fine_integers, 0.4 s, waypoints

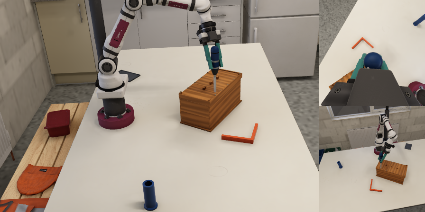R 459 -88 296, 17 -46 -87, -94 -34 0, 34. Camera 363 -1603 975, -8 87 -49, 100 5 -8
45947,-8763,29615,22793,-15972,5979,3368

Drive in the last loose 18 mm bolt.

46003,-8904,28378,22793,-15979,5966,0
